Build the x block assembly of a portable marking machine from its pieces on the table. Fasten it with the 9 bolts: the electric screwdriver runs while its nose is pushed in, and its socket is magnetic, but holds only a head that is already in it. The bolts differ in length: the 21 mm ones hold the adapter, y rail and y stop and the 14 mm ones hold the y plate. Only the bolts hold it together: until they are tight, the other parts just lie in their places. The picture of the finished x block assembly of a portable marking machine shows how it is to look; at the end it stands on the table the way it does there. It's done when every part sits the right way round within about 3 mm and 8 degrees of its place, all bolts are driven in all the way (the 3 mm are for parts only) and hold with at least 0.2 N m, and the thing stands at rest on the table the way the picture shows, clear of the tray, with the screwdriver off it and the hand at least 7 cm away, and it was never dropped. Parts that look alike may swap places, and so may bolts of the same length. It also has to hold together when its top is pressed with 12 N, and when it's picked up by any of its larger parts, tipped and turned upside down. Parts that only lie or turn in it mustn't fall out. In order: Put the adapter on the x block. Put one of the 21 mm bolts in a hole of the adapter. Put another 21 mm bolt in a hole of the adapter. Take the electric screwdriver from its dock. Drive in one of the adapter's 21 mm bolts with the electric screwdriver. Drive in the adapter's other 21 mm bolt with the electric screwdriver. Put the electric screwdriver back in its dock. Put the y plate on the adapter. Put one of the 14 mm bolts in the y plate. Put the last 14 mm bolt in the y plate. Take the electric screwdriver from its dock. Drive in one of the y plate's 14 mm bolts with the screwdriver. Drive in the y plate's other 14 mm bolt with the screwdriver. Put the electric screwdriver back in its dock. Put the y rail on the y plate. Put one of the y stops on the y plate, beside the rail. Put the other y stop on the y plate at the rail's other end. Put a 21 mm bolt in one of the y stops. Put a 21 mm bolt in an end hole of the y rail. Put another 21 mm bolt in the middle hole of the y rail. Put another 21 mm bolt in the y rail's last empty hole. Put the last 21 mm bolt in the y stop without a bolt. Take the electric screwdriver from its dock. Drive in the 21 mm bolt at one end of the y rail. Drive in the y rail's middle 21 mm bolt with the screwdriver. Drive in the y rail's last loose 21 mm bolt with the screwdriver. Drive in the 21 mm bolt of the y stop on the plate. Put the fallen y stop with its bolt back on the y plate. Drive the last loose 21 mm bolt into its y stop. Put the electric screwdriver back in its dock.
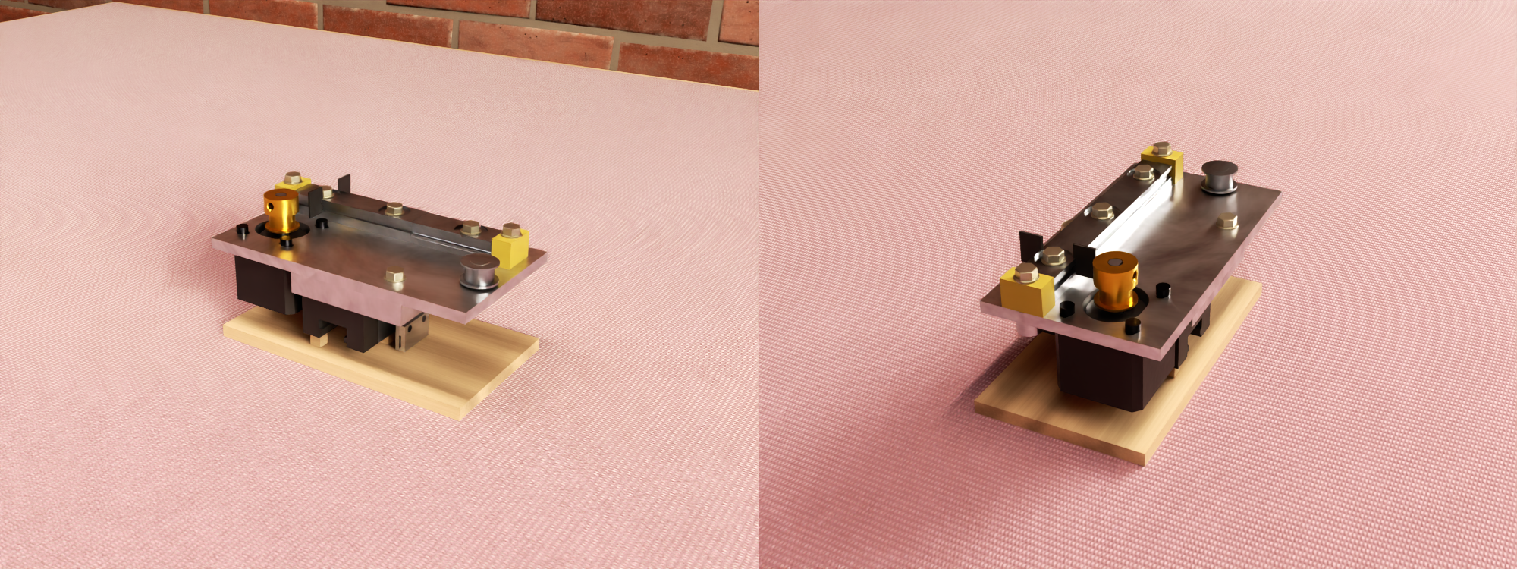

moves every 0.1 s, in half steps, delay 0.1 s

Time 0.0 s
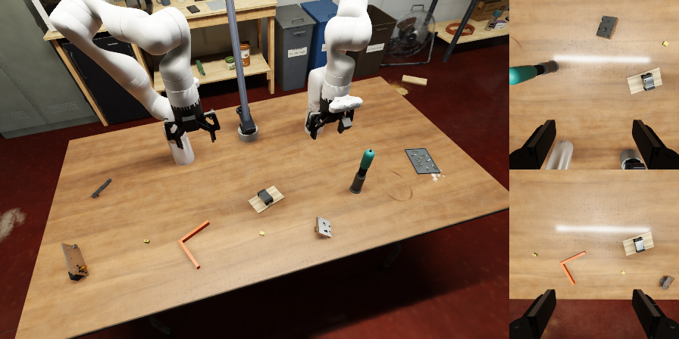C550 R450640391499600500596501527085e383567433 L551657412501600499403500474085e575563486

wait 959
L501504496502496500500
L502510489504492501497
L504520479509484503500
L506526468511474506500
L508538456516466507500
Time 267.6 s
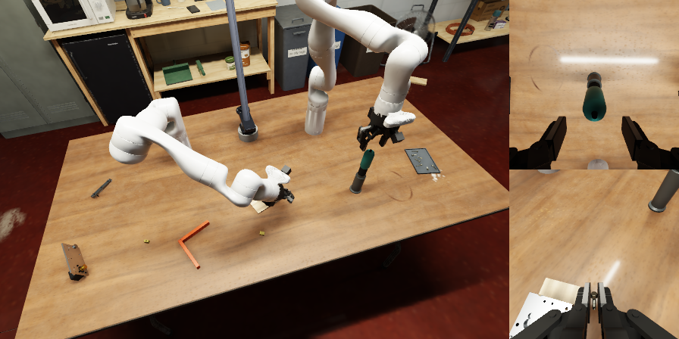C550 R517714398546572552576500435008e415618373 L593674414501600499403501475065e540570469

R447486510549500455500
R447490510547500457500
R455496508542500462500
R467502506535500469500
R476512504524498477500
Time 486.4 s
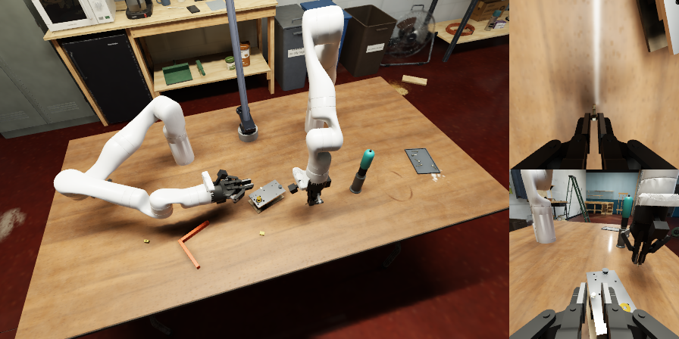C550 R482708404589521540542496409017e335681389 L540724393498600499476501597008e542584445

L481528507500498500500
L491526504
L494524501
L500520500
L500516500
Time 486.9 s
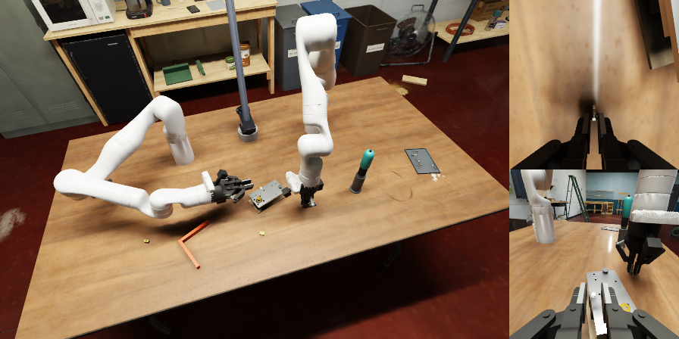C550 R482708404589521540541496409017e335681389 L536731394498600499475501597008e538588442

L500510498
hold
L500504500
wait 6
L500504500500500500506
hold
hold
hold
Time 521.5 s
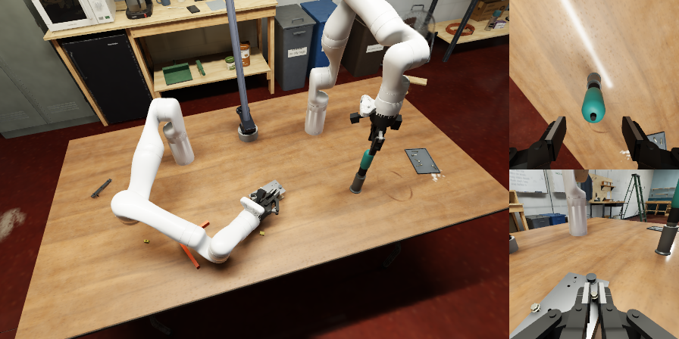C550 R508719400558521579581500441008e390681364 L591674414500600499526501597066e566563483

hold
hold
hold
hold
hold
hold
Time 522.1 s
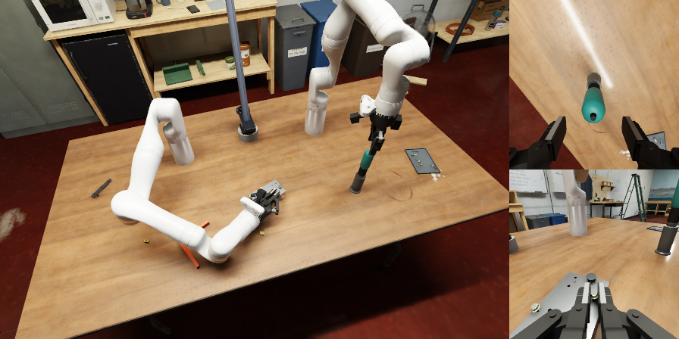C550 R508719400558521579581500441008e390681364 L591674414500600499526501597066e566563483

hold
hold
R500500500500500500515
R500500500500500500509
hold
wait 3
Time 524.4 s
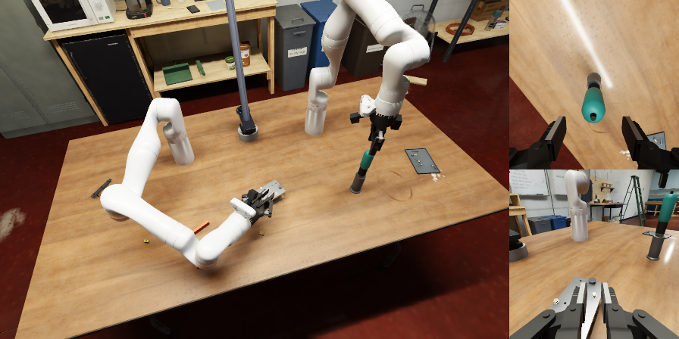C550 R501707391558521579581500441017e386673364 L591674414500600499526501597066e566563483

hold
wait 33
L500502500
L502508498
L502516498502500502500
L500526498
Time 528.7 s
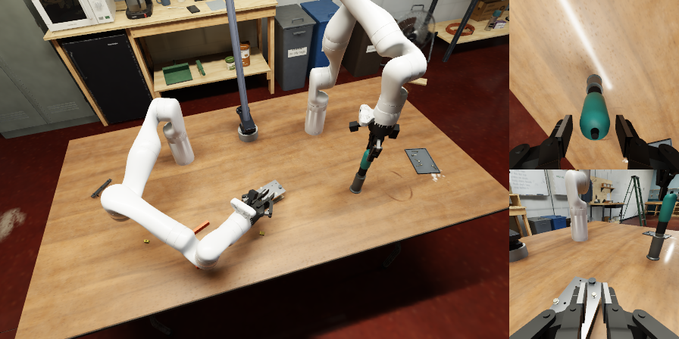C550 R501708391558521579581500441017e387673364 L592683414498600500526500597053e567565477

L500534500
L500528502
L500520500
L498514498
L498508500
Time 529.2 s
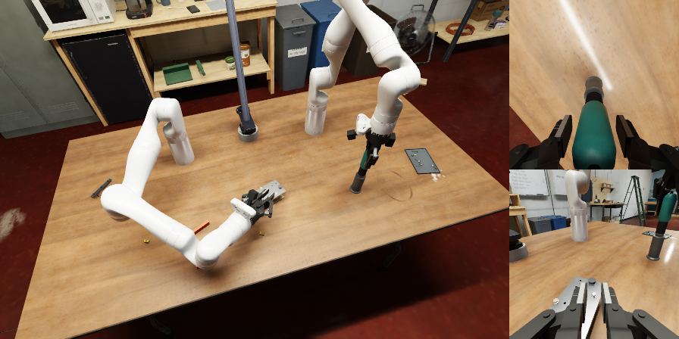C550 R501708391558521579581500441017e387673364 L592692414498600500526500597053e568566472

L500504500
hold
L500500500500500500460
L500500500500500500460
L500500498500500500460
L500500498500500500461
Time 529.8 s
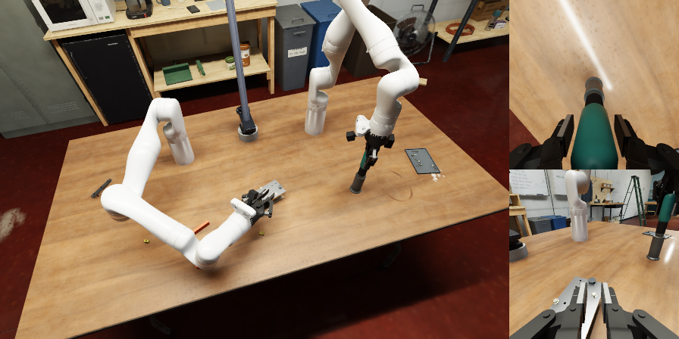C550 R501708391558521579581500441017e387673364 L592693414498600500526500597038e568566472

hold
hold
hold
hold
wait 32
R500500500500496500500
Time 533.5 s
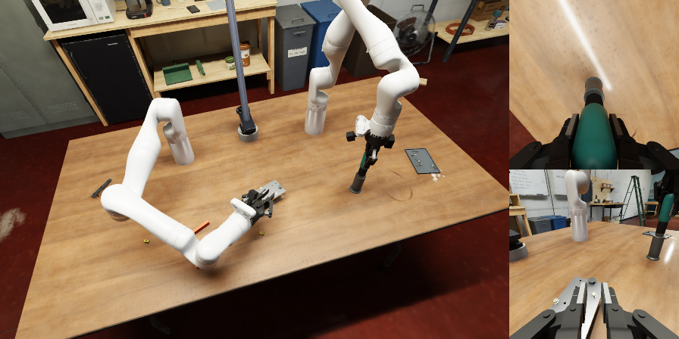C550 R501708391558521579581500441017e387673364 L592693414499600501526499597036e568566471

R500502502500490500491
R503504506502484498500
R504508509502478498500
R506512511502470500500
R506516511500468500500
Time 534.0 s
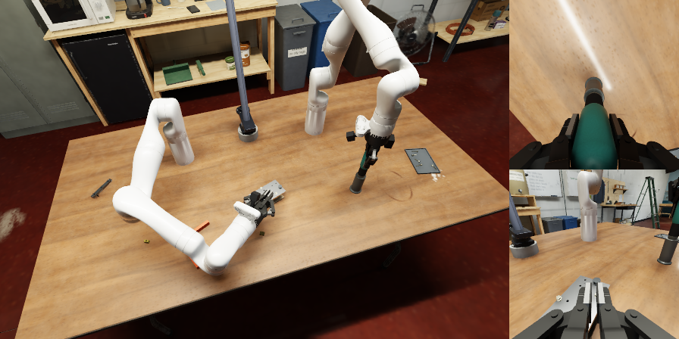C550 R501709392547519586588499452007e395675363 L592693414499600501526500597036e568566471

R506522511502470500500
R503524508502476500500
R504526509502482500500
R501528506500490500500
R501528504
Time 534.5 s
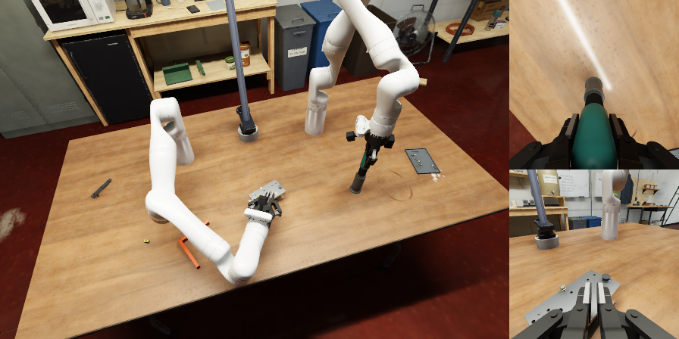C550 R503714394528518594596499471007e417679364 L592693414499600501526499597036e568566471

R500520500
R500514500
R500508500
R500504502
hold
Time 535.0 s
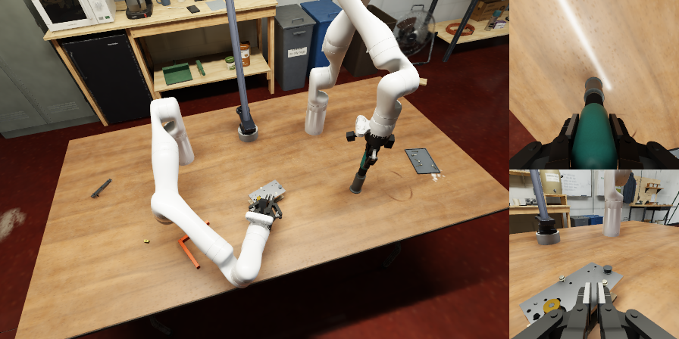C550 R503719394527518594596499472007e420682365 L592693414499600501526499597036e568566471

R500500500
hold
hold
hold
hold
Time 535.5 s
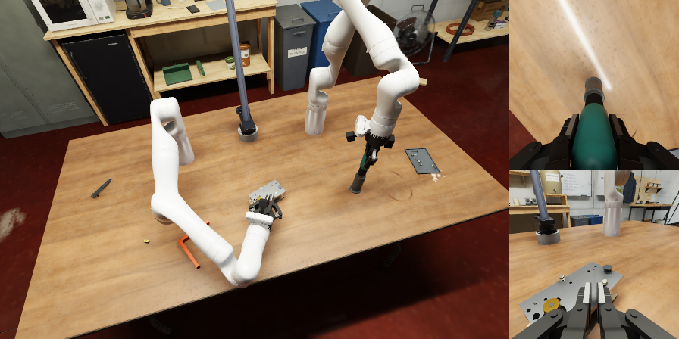C550 R503719394527518594596499472007e420682365 L592693414499600501526499597036e568566471

hold
hold
hold
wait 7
R500502500
R500506500
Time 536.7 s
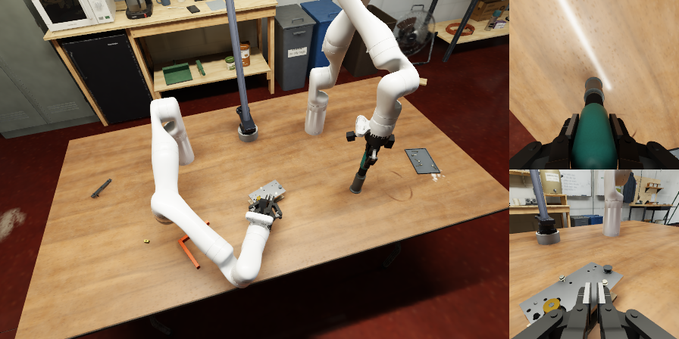C550 R503719394527518594596499472007e420682365 L592693414499600501526499597036e568566471

R500508500
R500510502
R498510502
R498510502
hold
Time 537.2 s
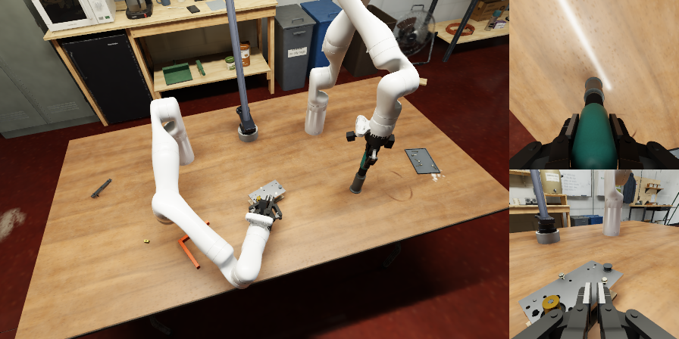C550 R503720394527518594596499472007e420683365 L592693414499600501526499597036e568566471

hold
hold
hold
hold
hold
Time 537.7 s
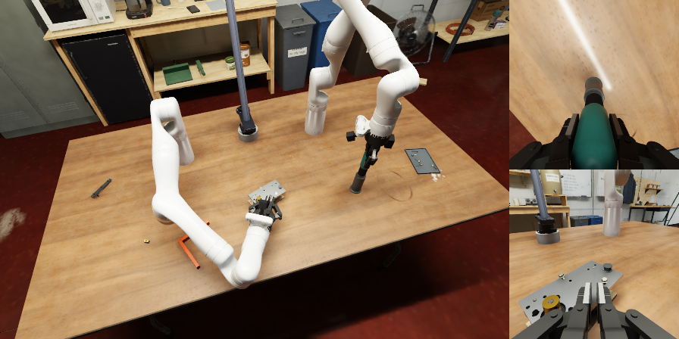C550 R503720394527518594596499472007e420683365 L592693414499600501526499597036e568566471

hold
hold
hold
hold
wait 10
L500498500
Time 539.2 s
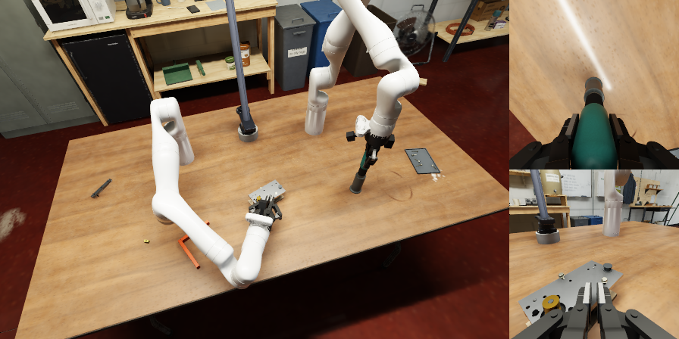C550 R503720394527518594596499472007e420683365 L592693414499600501526499597036e568566471

L500494500
L498484500
L498474500
L498464500
L500458500
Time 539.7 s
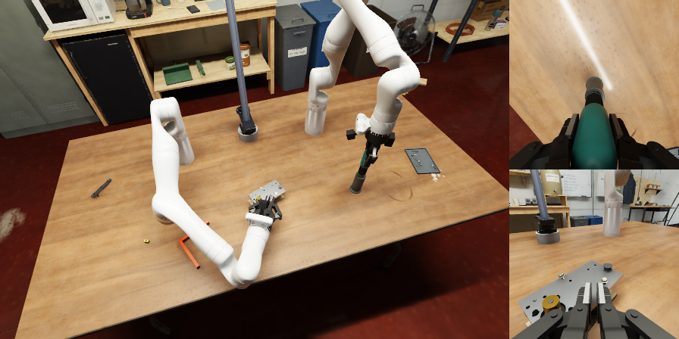C550 R503720394527518594596499472007e420683365 L592690414498600500526500597036e567566474

L500450498
L500448500
L500442498
L502438498
L496436499
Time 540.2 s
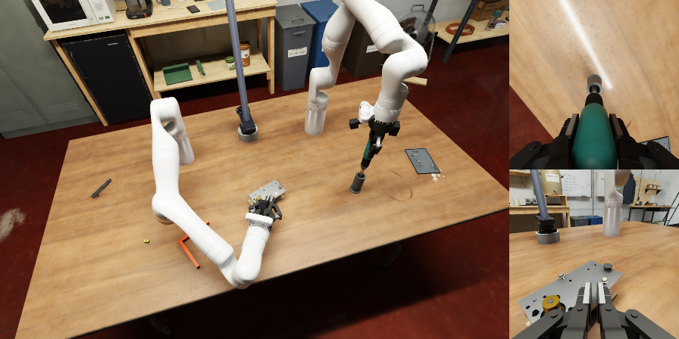C550 R503720394527518595596499472007e420683365 L591678414499600500526500597036e566564480

L487436498
L469442495
L450450491
L429462488
L419470488
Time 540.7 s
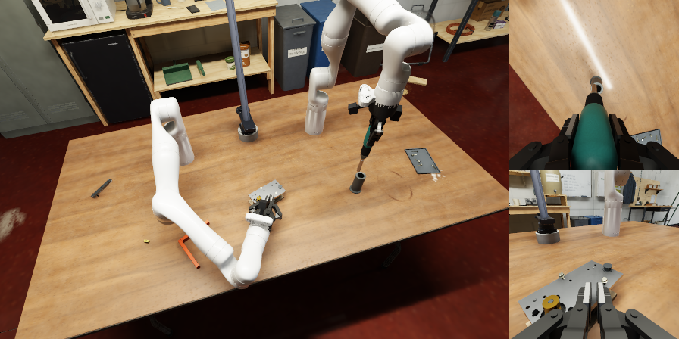C550 R503720394527518595596499472007e420683365 L585662412498600500526501597036e565562485

L410478488
L408484488
L408492488
L411498490500500500500
L409502490
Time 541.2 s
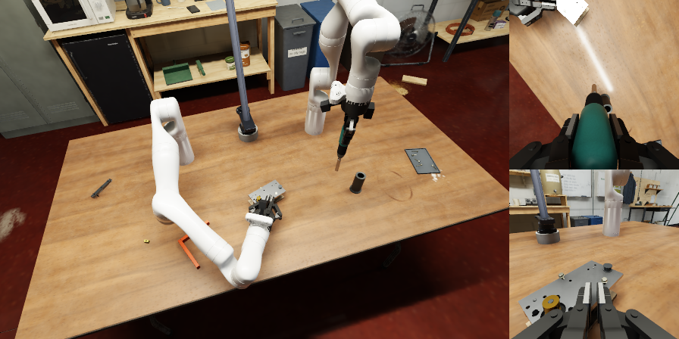C550 R503720394527518595596499472007e420683365 L562657409499600500526500597036e560562486

L407502490
L405504491
L404508489
L404514487
L406520486
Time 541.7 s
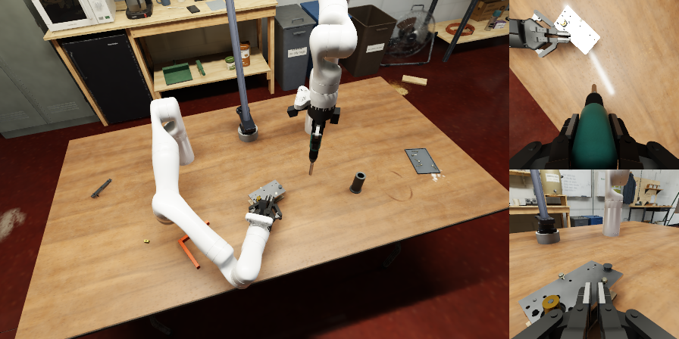C550 R503720394527518595596499472007e420683365 L538658406499600500526500597036e555563481

L410522486
L416526487
L431532490
L442534494498500500500
L459536497
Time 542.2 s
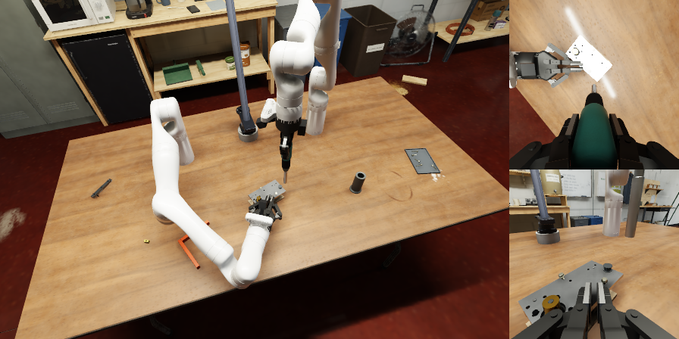C550 R503720394527518595596499472007e420683365 L515665402499600500526500597036e545568472

L473538499
L490532500
L496526503
L500514502
L500508500
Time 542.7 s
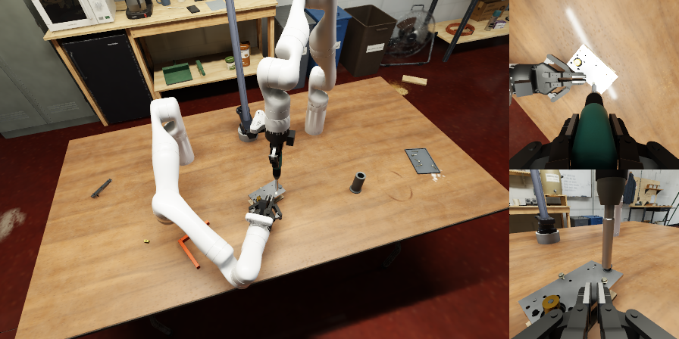C550 R503720394527518595596499472007e420683365 L509675402499600500526501597036e542570469

hold
L500500500
hold
hold
hold
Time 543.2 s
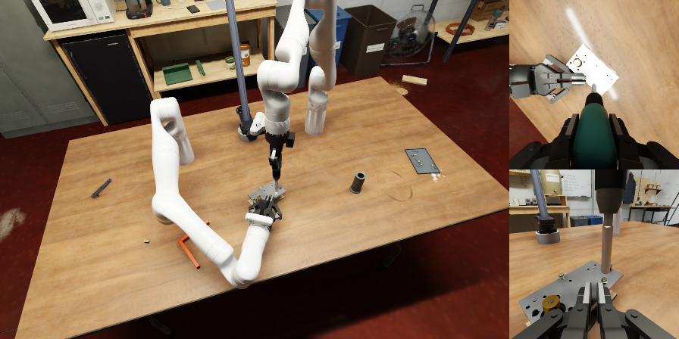C550 R503720394527518595596499472007e420683365 L509676402499600499526501597036e541570469

hold
hold
hold
hold
hold
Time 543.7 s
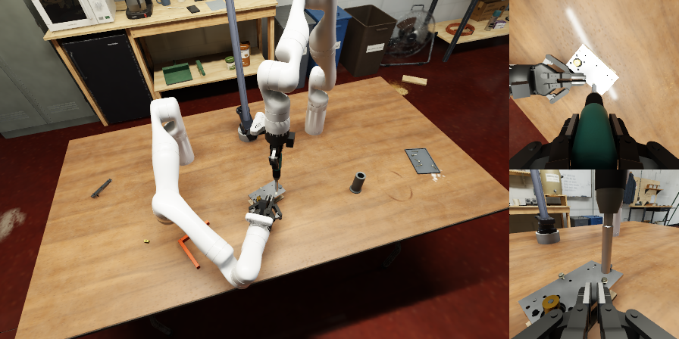C550 R503720394527518595596499472007e420683365 L509676402499600499526501597036e541570469

hold
hold
hold
hold
hold
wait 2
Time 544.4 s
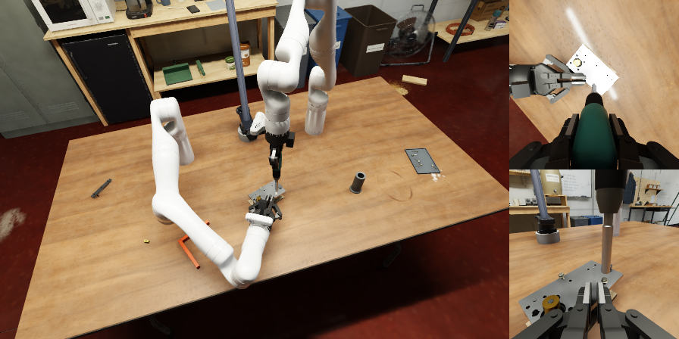C550 R503720394527518595596499472007e420683365 L509676402499600499526501597036e541570469

hold
hold
hold
hold
hold
hold
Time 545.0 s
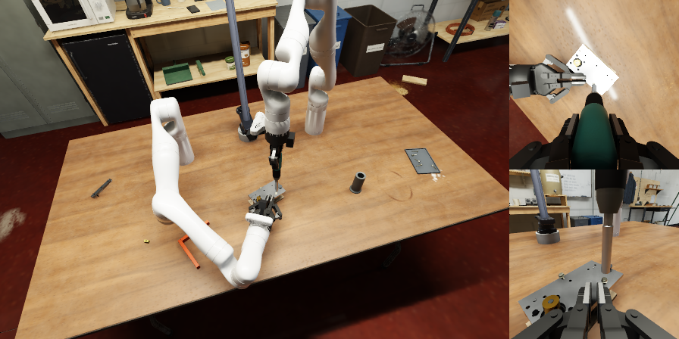C550 R503720394527518595596499472007e420683365 L509676402499600499526501597036e541570469

hold
hold
hold
hold
hold
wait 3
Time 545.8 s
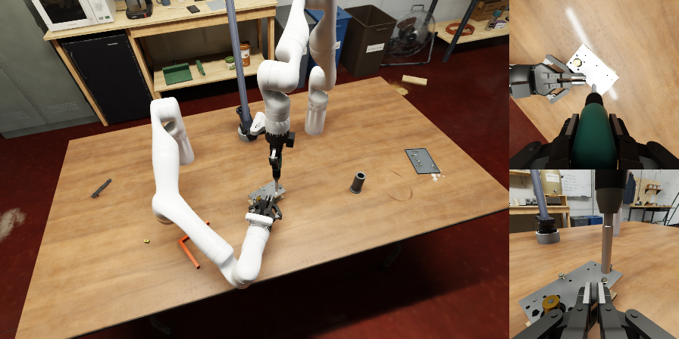C550 R503720394527518595596499472007e420683365 L509676402499600499526501597036e541570469

hold
hold
hold
hold
hold
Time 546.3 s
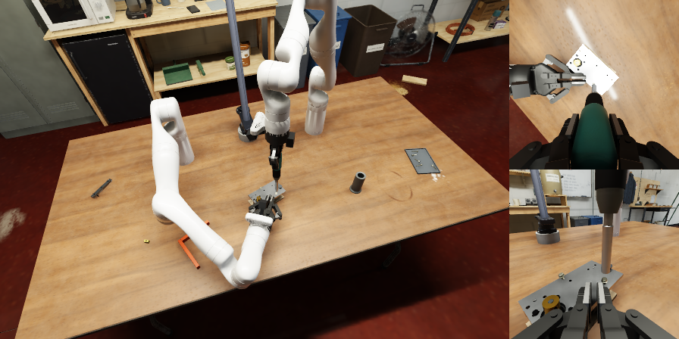C550 R503720394527518595596499472007e420683365 L509676402499600499526501597036e541570469

hold
hold
hold
hold
hold
hold
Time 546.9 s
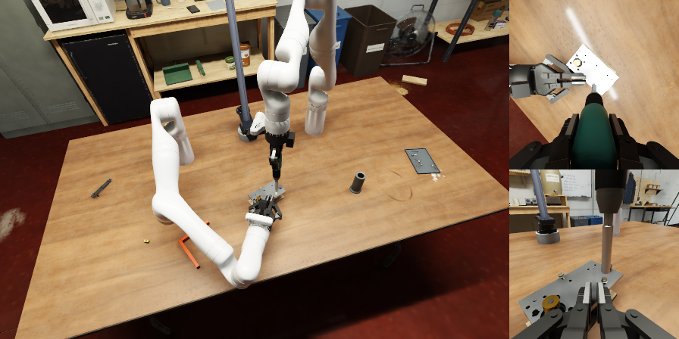C550 R503720394527518595596499472007e420683365 L509676402499600499526501597036e541570469

hold
hold
hold
hold
hold
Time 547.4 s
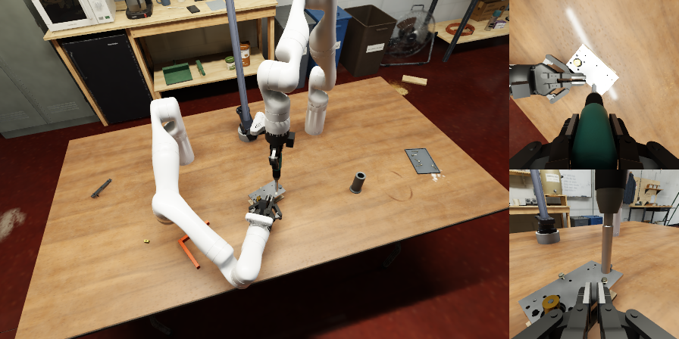C550 R503720394527518595596499472007e420683365 L509676402499600499526501597036e541570469

hold
hold
hold
hold
L500500500
L500504500
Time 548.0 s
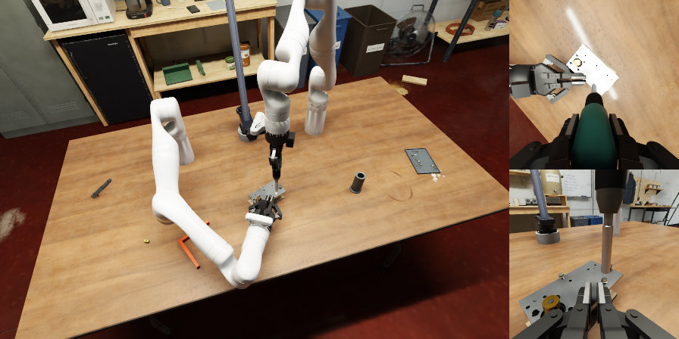C550 R503720394527518595596499472007e420683365 L509676402499600499526501597036e541570469

L498508500
L498510500
L498508500
L498508500
hold
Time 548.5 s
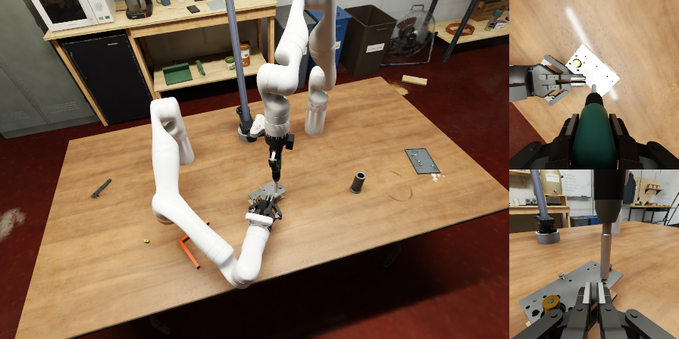C550 R503720394527518595596499472007e420683365 L508679402499600499526501597036e541570468

L498502500
hold
hold
hold
hold
hold
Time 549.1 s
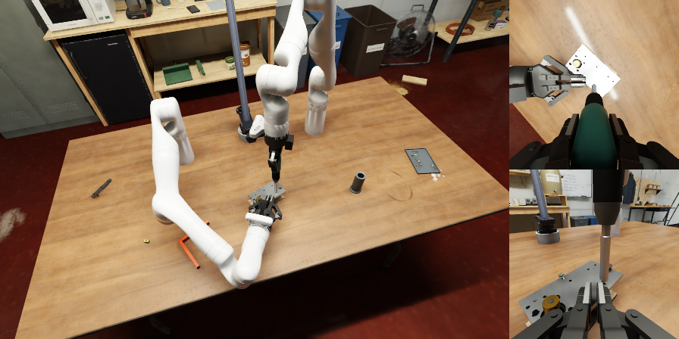C550 R503720394527518595596499472007e420683365 L508679402499600499526501597036e541570468

L500500500
L500498498
L500494498
L502494498
L504496497
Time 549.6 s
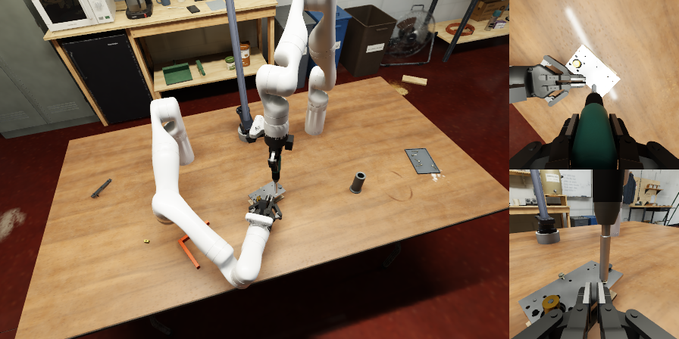C550 R503720394527518595596499472007e420683365 L508679402499600500526500597036e541570468

L502500498
L500502498
L500502500
hold
hold
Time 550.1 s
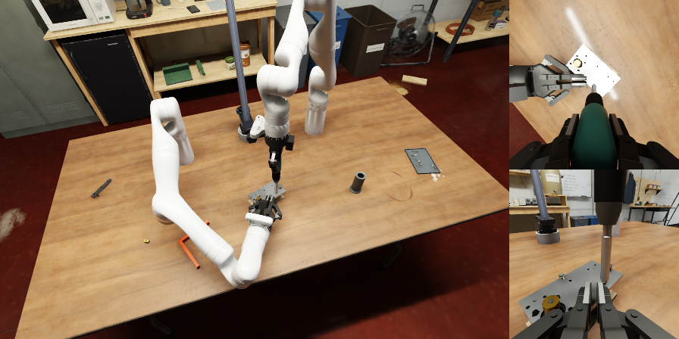C550 R503720394527518595596499472007e420683365 L508679402499600500526501597036e541570468

hold
hold
L500502498
L500504498
L500508500
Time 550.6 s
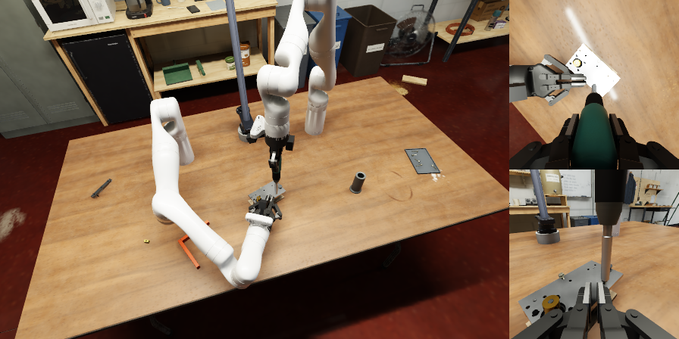C550 R503720394527518595596499472007e420683365 L508679401499600500526500597036e541570468

L500510500
L500510500
L500510500
hold
L504510501
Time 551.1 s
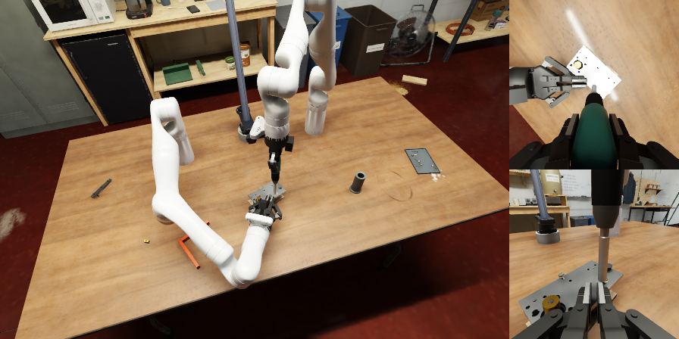C550 R503720394527518595596499472007e420683365 L508680402498600500526501596036e541571467

L506512499
hold
hold
L504512497
hold
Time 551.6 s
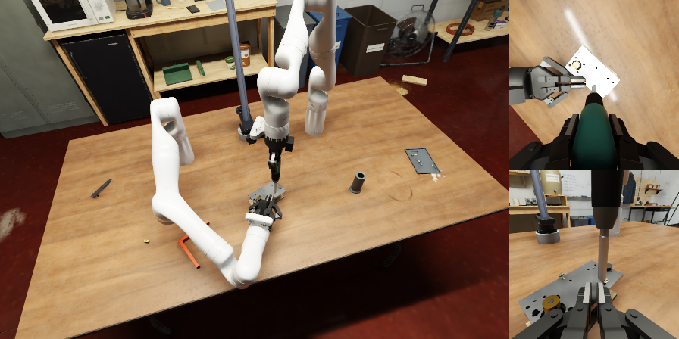C550 R503720394527518594596499472007e420683365 L508680402498600501526500597036e541571467

hold
hold
hold
hold
hold
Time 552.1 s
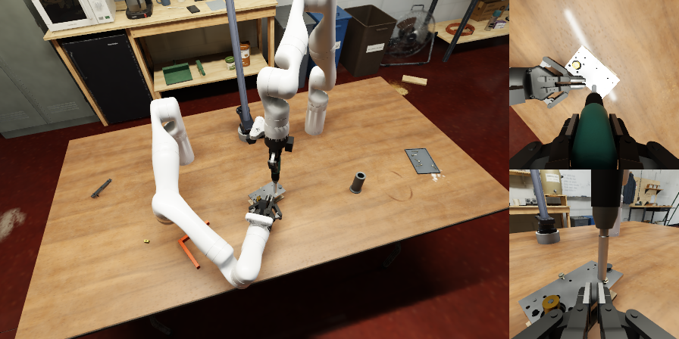C550 R503720394527518594596499472007e420683365 L508680402498600501526500597036e541571467

hold
L506506497
L506498497
L504488499
L502482500
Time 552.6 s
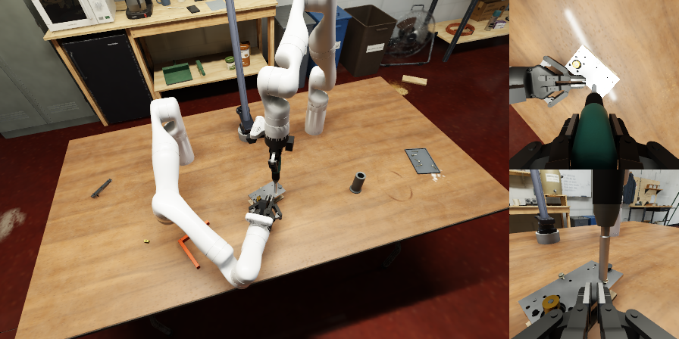C550 R503720394528518594596499472007e420683365 L508679402499600501526500597036e541571467

L500478502
L500476500
hold
hold
hold
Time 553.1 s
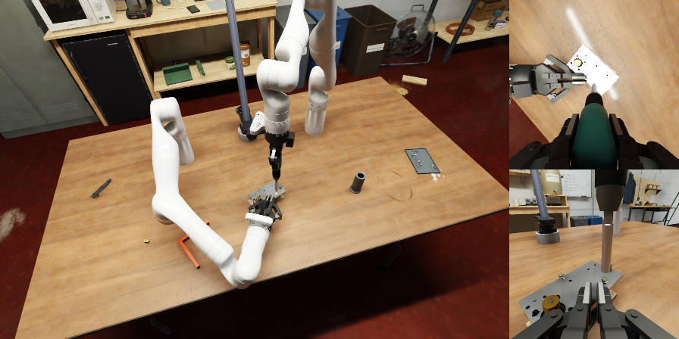C550 R503720394527518595596499472007e420683365 L508676402499600499526501597036e541570469

hold
hold
hold
hold
hold
